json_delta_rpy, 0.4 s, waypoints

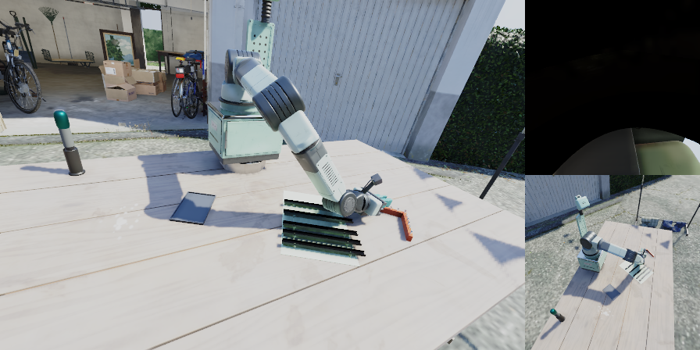R 463 328 46, 0 98 -19, -100 0 0, 11. Camera 861 -373 451, -77 43 -47, 43 90 11

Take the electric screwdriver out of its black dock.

{"arm": {"position": {"x": 0.8, "y": -6.1, "z": 11.7}, "rotation": {"roll": -5.3, "pitch": 0.4, "yaw": 0.0}}}
